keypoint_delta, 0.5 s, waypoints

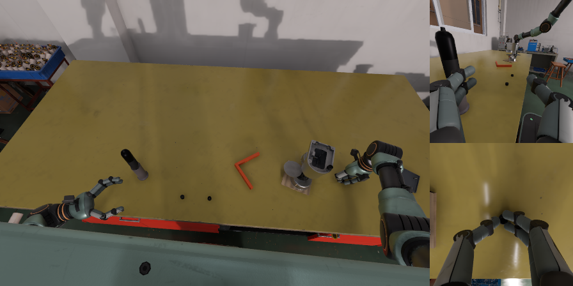R 552 780 311, 0 100 0, 100 0 -2, 5, tips 0 -11 145, 12 10 146, -12 12 146. L -338 658 207, 94 -3 33, 33 0 -95, 89, tips 0 54 146, 12 -53 147, -12 -52 147. Base. Camera 799, 0 84 54, 100 0 0

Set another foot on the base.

R500500500505500500495500500t500509496i500493498m500492498 L500500500502500496499500504t500500500i500500500m500500500 B500500500
